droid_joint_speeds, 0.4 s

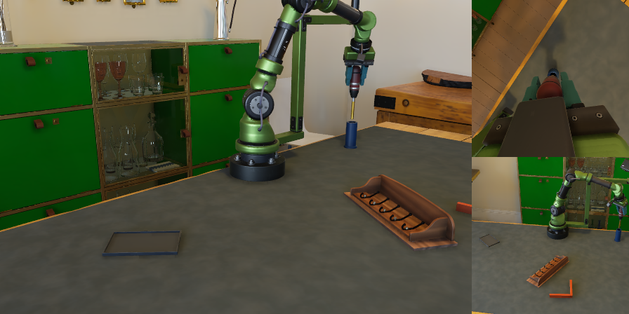R joints -52 17 33 92 -9 70 -78, 25 462 241, -27 27 -92, 69 72 1, 39. Camera 920 -933 443, -71 65 -29, 68 74 0

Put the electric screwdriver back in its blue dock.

[0.01, 0.06, 0.00, 0.14, 0.06, -0.22, 0.03, 1.00]
